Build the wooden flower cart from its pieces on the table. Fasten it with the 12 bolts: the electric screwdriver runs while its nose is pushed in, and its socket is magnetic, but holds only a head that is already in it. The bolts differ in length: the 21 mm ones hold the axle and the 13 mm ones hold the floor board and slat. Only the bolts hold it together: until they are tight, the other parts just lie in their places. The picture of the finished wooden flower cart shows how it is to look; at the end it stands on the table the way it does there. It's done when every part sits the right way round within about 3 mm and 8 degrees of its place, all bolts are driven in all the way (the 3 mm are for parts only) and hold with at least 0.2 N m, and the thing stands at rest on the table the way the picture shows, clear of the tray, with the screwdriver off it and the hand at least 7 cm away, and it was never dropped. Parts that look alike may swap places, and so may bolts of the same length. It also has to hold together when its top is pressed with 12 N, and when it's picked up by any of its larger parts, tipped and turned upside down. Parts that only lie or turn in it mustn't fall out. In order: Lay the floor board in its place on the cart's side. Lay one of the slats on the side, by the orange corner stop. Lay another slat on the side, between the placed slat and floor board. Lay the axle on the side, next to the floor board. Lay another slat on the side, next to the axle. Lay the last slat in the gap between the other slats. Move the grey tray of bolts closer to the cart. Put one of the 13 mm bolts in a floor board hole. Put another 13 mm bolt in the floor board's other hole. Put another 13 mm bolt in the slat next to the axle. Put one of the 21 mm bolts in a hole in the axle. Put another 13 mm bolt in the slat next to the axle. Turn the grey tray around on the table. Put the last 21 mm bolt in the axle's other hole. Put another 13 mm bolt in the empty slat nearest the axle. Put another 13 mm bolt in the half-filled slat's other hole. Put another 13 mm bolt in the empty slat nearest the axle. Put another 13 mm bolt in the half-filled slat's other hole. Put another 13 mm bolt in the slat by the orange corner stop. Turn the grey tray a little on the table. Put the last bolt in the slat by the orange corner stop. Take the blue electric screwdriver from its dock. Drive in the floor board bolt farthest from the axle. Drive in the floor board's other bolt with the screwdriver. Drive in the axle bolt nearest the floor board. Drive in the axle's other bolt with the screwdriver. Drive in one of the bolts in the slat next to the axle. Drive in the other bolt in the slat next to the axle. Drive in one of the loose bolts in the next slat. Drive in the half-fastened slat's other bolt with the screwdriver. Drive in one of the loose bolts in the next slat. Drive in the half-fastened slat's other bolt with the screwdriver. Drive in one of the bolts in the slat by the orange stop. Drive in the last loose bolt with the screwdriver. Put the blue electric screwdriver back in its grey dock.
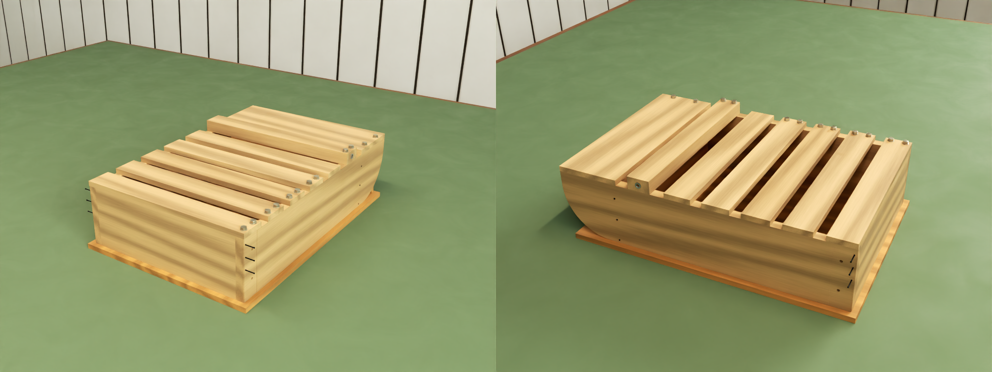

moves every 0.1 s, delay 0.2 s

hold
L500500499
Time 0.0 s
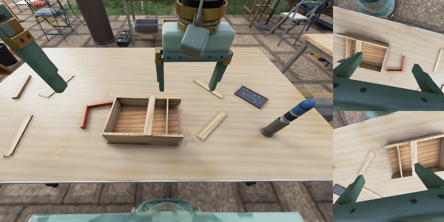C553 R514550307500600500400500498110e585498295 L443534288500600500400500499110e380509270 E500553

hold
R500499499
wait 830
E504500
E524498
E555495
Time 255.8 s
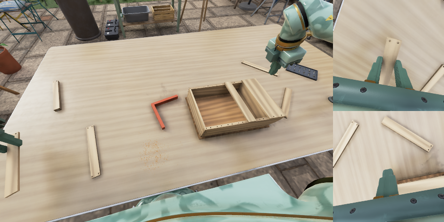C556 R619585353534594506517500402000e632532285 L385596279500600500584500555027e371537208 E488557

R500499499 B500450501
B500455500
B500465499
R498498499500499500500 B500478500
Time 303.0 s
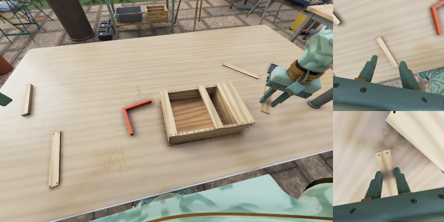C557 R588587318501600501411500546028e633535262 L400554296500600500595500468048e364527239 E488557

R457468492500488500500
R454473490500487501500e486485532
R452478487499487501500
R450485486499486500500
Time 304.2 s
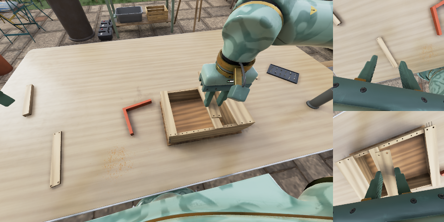C557 R529579305501600501401502490028e601528306 L401555294500600500595500469048e365528237 E488557

R483526496500496501500
R492521498500498501500
R498516499
R500510499
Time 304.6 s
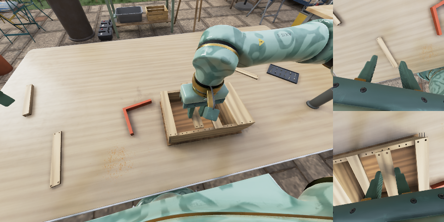C557 R522589303501600501402501482028e593533311 L401555294500600500595500469048e365528237 E488557

R500506500
hold
R501501499
hold
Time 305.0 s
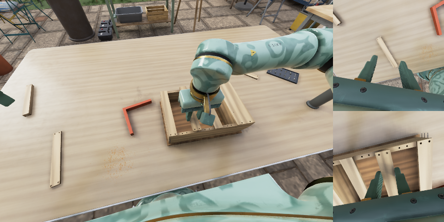C557 R522593303500600501402500482028e593535311 L401555294500600500595500469048e365528237 E488557

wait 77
R499500500
R499501500
R499503499
R499505498
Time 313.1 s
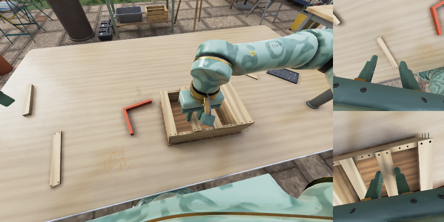C557 R521593303500600501402500482028e593535311 L401555294500600500595500469048e365528237 E488557

R499505499
R499503500
hold
R500501499
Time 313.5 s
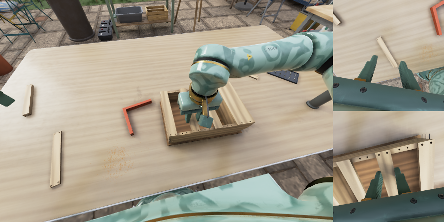C557 R521595303501600501402501483028e592537312 L401555294500600500595500469048e365528237 E488557

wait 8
R500501499500499500514
R500501499500499500505
hold
hold
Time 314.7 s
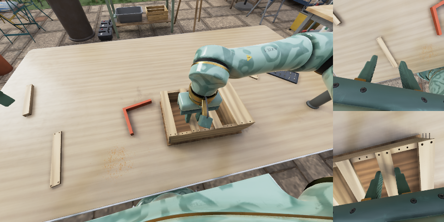C557 R521595303501600501402501482041e592537312 L401555294500600500595500469048e365528237 E488557

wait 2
R500499500
R500497500
R500493500
R500490499
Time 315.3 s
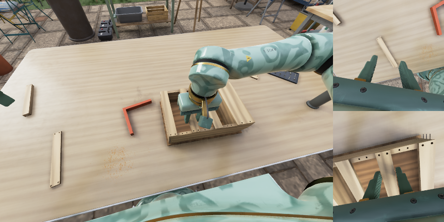C557 R521595303500600501402501482033e592536312 L401555294500600500595500469048e365528237 E488557

R500489498500500500508
R501488499
R500489500500500500515
R500492501
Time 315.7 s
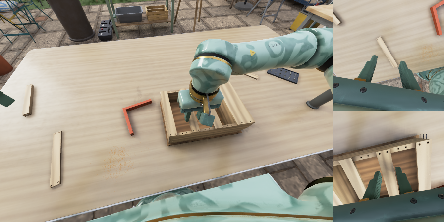C557 R521591302500600501402501482041e593534312 L401555294500600500595500469048e365528237 E488557

R500496500
R500498500
hold
hold
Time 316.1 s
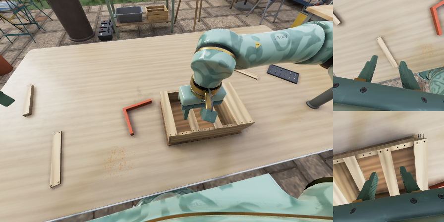C557 R521588303500600501402500482049e593533312 L401555294500600500595500469048e365528237 E488557

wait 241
R501498499 L499500500500498500500
R501497499 L498501501500494500500
R501494500 L494503503500488500500
R501489500500501500500 L490506506500482500500
R502485501500504500500 L487509507500476500500
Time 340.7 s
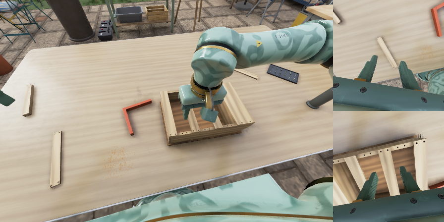C557 R521588303500600501402500482049e593532311 L400556295500600500597500475048e365528237 E488557

R503482502500507500500 L484511507500470500500e499504496
R506479504500512500500 L482511507500467501500
R510477505500517500500 L482512507500467501500
R512477506500520500500 L483513508501467500500
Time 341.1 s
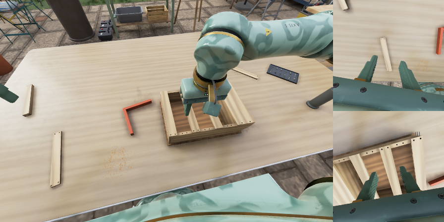C557 R522581304500600501401500489049e595528310 L394560298500600499599500514048e365530236 E488557

R512478507500521500500 L483512508501467500500
R512479506500522500500 L484510507500467501500
R513481506500522500500 L485510507500467501500
R513483507500522500500 L485511508500467500500
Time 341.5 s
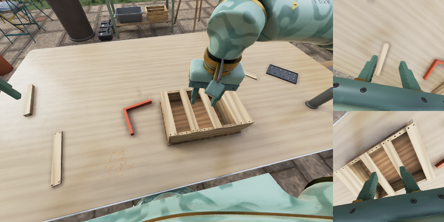C557 R527572307500600501402500520049e599525307 L386566301500600500580500560048e365535237 E488557

R512483508500522500500 L484513508500467500500
R512484509500522500500 L484512508500467501500e500503502
R513486508500522499500 L484511508501467501500
R513487507500522499500 L484510508501467500500
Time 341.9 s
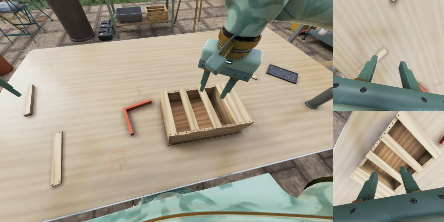C557 R532564310500600501414499551049e604523304 L380572305500600499542501591048e365537238 E488557

R512487506500522500500 L483510508500467500500
R512489506500522500500 L483511508500467500503
R513491507500522500500 L483511507500467501500
R513491507500522500500 L483511507500467501495e501503504
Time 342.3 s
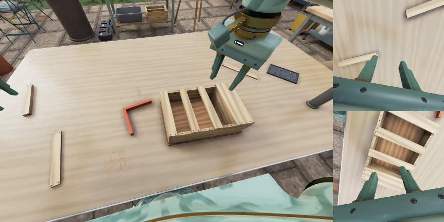C557 R538558313500600500435500576049e607521301 L372575308500600499493501600048e366540239 E488557

R512491506500522500500 L483512507500466500500
R512492507500522499500 L484512508501466500500
R512493508501522499500 L484511508500467501500
R513495507501522500500 L484511508500467501500e503502507
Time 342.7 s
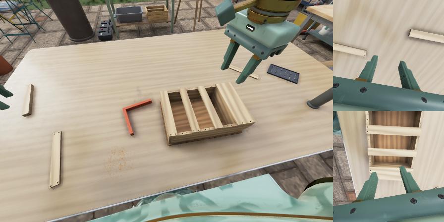C557 R543554316500600500464500593049e610520298 L365580311501600499446501584047e366541241 E488557

R513497507500522500500 L484511508500467500500
R512497507500522500500 L483510509501467500500
R512497506500522500500 L483510510501467501500e505502511
R513498506500522500500 L483511509500467501500
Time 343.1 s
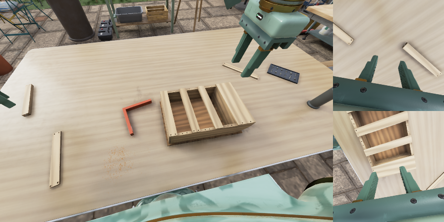C557 R548552320500600500497500600049e613520295 L358585315501600499412501548047e368543246 E488557

R513500508500522500500 L482511510500467500500e507499514
R512502508500522500500 L482512510500467500500
R512501508500522499500 L482510509500467501500
R513501507500522499500 L485512507501471501500
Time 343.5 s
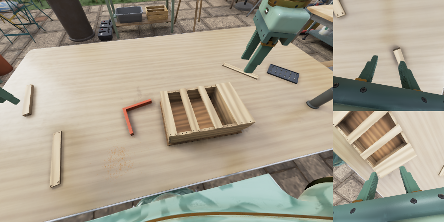C557 R554552323500600500530500595049e615522293 L351591320501600499400501500047e371543252 E488557

R513503508501522500500 L488515505501476501500
R512505507500520500500 L491517503500482501500
R511505506500518500500 L494517501500489500500
R508504504500514500500 L497514500501495500500
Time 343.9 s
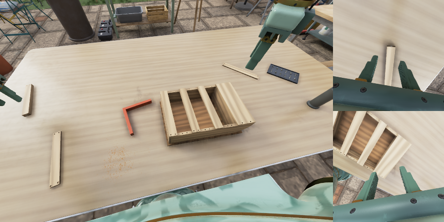C557 R559553327500600500559499580049e617524291 L345597323501600500408500460047e375546258 E488557

R505503502501510500500 L499509501
R503502501500506500500 L500505501500500501500
R501501501500502500500 L501502500
R500500500
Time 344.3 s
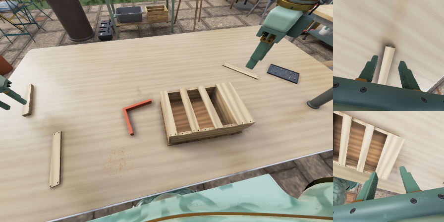C557 R562555329500600500574500568049e619525290 L343602323501600500412501453047e376548259 E488557

hold
hold
hold
hold
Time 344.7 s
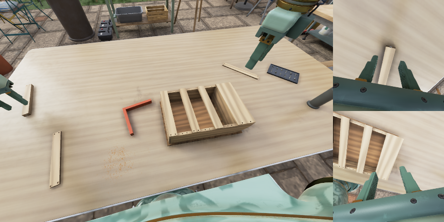C557 R562555329500600500574500567049e619525290 L344603323500600500412500453047e376548259 E488557

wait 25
L500502499
L500506498
L501512497
L501517497500499500500
L501517498
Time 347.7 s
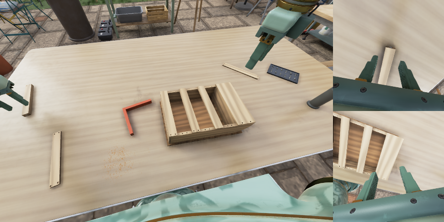C557 R562555329500600500574500567049e618525290 L344604323500600500412500453047e376549258 E488557

L500513499
L500508499
L500504500
hold
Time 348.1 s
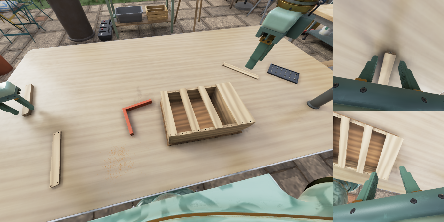C557 R562555329500600500574500567049e619525290 L344611322500600500412500452047e377552258 E488557

hold
L500499499500500500460
L500499499500500500460
L500500500500500500460
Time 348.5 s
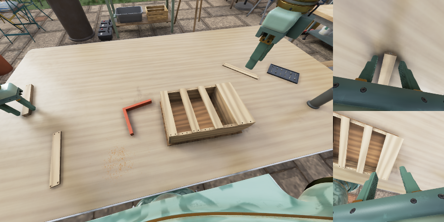C557 R562555329500600500574500567049e619525290 L344612322500600500412500453047e377552258 E488557

L500500500500500500490
L500500500500500500490
L500500500501500500490
hold
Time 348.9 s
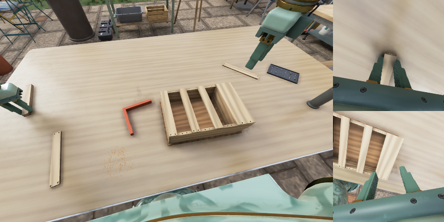C557 R562555329500600500574500567049e618525290 L344612323500600500412500453023e377552258 E488557

hold
hold
L500500500500500500500
hold
hold
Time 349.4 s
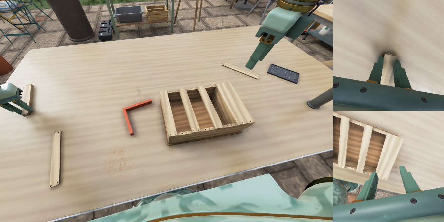C557 R562555329500600500574500567049e618525290 L344612322500600500412500453023e377552258 E488557

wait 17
L500497500
L500495500
L500490500
L500486499
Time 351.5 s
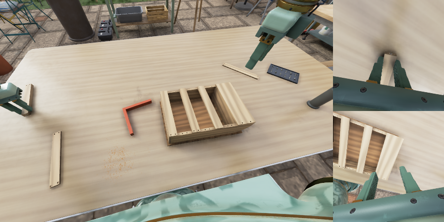C557 R562555329500600500574500567049e619525290 L344611323500600500412500453023e377552258 E488557

L500480499
L500476499
L501474499
L501476498
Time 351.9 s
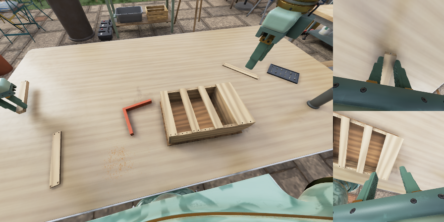C557 R562555329500600500574500567049e619525290 L344603322500600500412500453023e375549257 E488557

L500481499
L500487500
L500492500
L500497500
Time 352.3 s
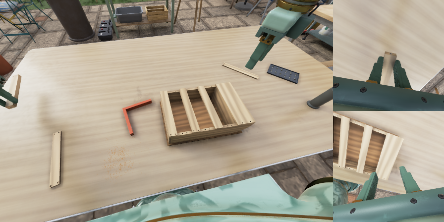C557 R562555329500600500574500567049e619525290 L344595322500600500412500452023e374545256 E488557

hold
hold
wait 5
B500496500
B500488500
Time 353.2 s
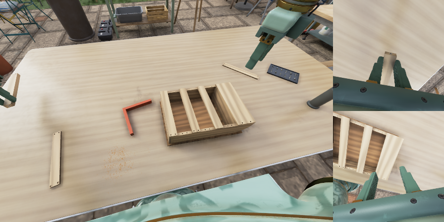C557 R562555329500600500574500567049e619525290 L344595322500600500412500453023e374544257 E488557

B500476500
B500464500
B500454500
B500447500
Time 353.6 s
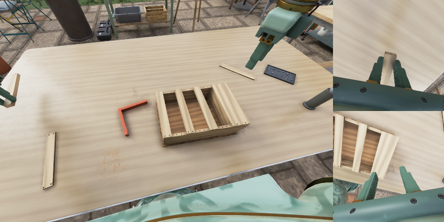C556 R568556329501600500575499566049e624526290 L350596326501600500411500454023e379545260 E488557

B500442500
B500439500
B500438500
B500441500
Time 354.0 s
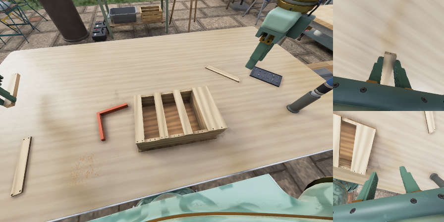C557 R569554331500600500574500567049e625524292 L351593325500600500412500453023e381543259 E488557

B500447500
B500455500
B500465499
B499476499
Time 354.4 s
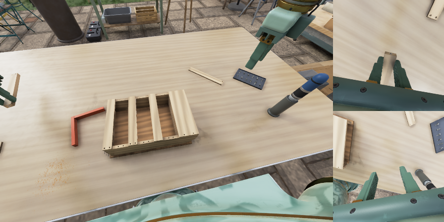C557 R566556331500600500574500567049e622526293 L348595324500600500412500452023e378545258 E488557

B499489500
hold
hold
hold
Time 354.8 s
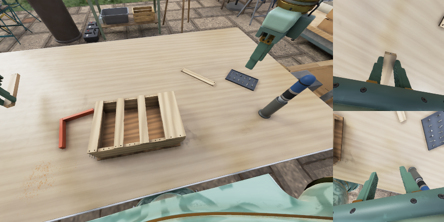C557 R565554327500600500575500567049e621524288 L347594322500600500412500453023e377544256 E488557

hold
hold
hold
hold
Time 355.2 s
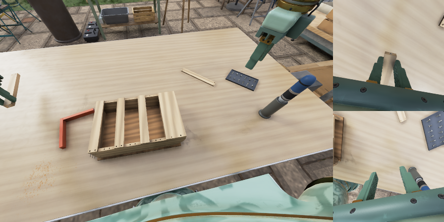C557 R564557328500600500574500567049e620527289 L345597322500600500412500453023e375546256 E488557

hold
hold
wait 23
R497499500500502500500 L504498500500501500500
R493498501500505500500 L510496500500503500500
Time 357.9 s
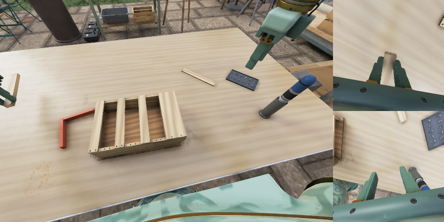C557 R564557328500600500574500567049e620527289 L345597322500600500412500453023e375546256 E488557

R484497503500509500500 L519493500500507500500
R476496504500513500500 L530490499500510500500
R469494506500518500500 L539488499500512500500
R464492508500521500500 L546487499500514499500
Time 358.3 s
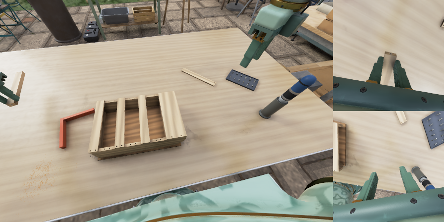C557 R557556329500600500582500557049e615527294 L353594322499600500408500461023e373547253 E488557

R460491509500523500500 L550486500500516499500
R458492509501523500503e466492523 L551485501499517499500
R460492508501523500500 L551485502499516499500
R462492508501523501497e467490517 L551485502500516500500
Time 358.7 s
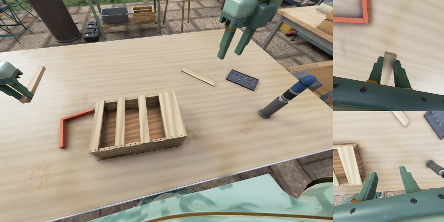C557 R541553333501600500596499527051e602524305 L374588322500600500401500483023e372546251 E488557

R462493509500523501500 L550484502500516500500
R462493510500523500500 L549483501500517499500
R461492509501523500500e464490511 L548483501500517499500
R461492508501523500500 L549484500500516500500
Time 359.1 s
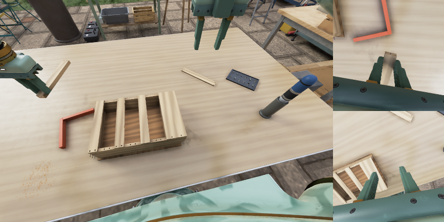C557 R524550337501600499600499492048e586520312 L395581323500600500400500507023e375543255 E488557

R461491508501523501500 L550485501500516500500
R461491508501523501500e461490504 L549485502500516499500
R461491509501523500500 L549485500500516499500
R462492509501522500500 L549484498500516500500
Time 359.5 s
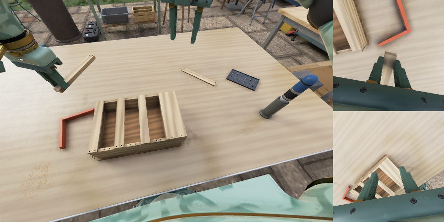C557 R508545339501600500591499459048e571515314 L417574322500600500405500531023e382539262 E488557

R465496509501521501500 L549486498500516500500
R469498509501519501500 L550485501500516499500
R476504506501514501500e475498497 L551483500500516499500e526484524
R483511503501509500500 L552482498500516500500
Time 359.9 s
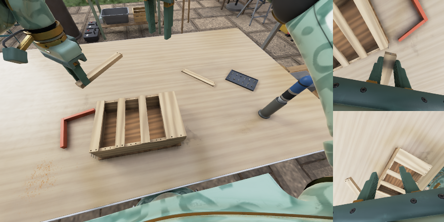C557 R492545345501600500573499432048e552514315 L437570324499600500415500553023e390537274 E488557

R492516502501505500500 L547483499500515500500
R498517501 L540485500500513500500
R501514500500500501500 L529489500500509499500
R500510499 L520493501500506499500
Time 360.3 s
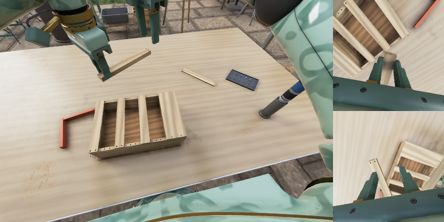C557 R487551346501600500567500426048e549516315 L457563323499600499429500570023e402529282 E488557

R500506499 L510497501
L503499500501501500500
hold
R500499499 L500499499
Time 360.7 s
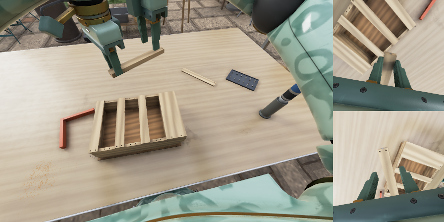C557 R487554346500600500567500426048e550519316 L462561324499600499433500574023e406528284 E488557

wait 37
R500501500
R500504500
R500508500
R500511500
